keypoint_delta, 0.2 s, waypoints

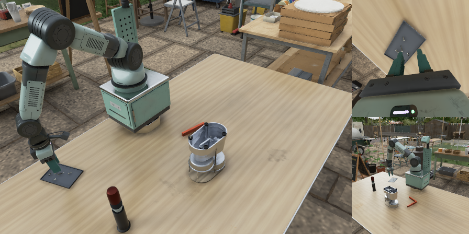R -510 754 685, 5 100 5, 46 2 -89, 36. Camera 848, -3 62 79, 100 5 0

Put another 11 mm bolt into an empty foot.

R488535512491501490490499489
